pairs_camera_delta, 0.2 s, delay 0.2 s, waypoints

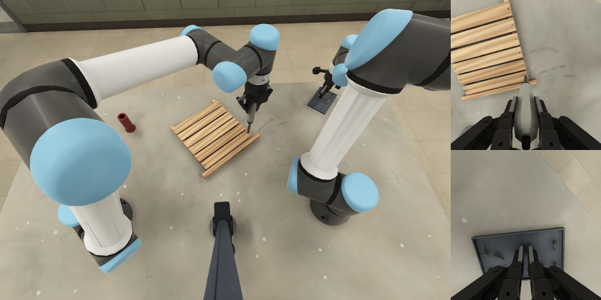R 482 -277 1051, 0 45 90, 68 -66 33, 6. L 100 -159 786, 1 45 89, 90 -38 19, 27. Camera 844, 0 -45 -89

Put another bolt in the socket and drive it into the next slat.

R: position x=+0 y=+0 z=+2 rotation rx=+0.0 ry=+0.2 rz=+0.5 grip=+2 | L: position x=-1 y=+0 z=-1 rotation rx=-0.2 ry=-0.1 rz=+0.1 grip=-10
